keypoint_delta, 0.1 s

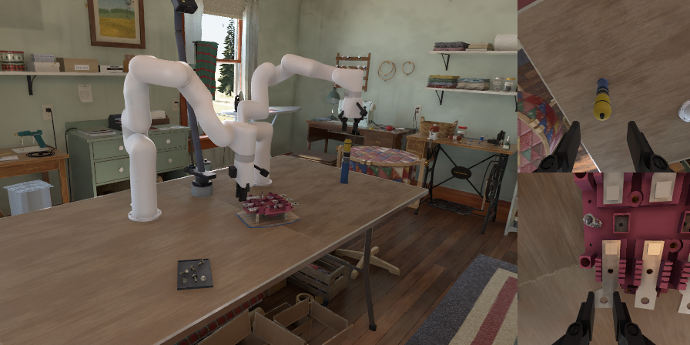R -52 490 1394, -6 99 16, 41 17 -90, 23. L 475 284 1888, 0 100 0, -91 0 -40, 60. Camera 1345, 1 28 96, 100 -3 0

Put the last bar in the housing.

R495502513515508467503497492 L500500500
